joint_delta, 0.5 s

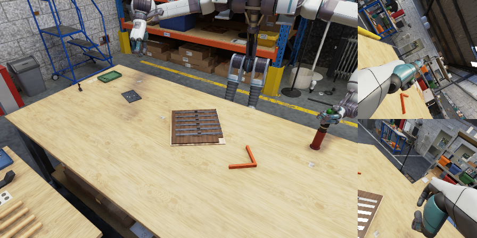R joints 72 68 -41 110 68 -75 25, 690 -391 407, 0 0 -100, 98 18 0, 5, tips 24 40 133, 27 76 135, 8 54 93. L joints 55 85 -93 99 -120 -58 -79, 521 445 210, 34 -93 12, -94 -34 -1, 0, tips 84 -117 98, 32 -68 104, 7 -63 100. Torso joints 526. Base. Camera 1591 313 844, -70 -39 -60, -47 88 -3

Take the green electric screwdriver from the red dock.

R499501500500501501500501t500500500i500500500m500500500 L507528514532500522508500t499499500i500502497m500501497 B500500500
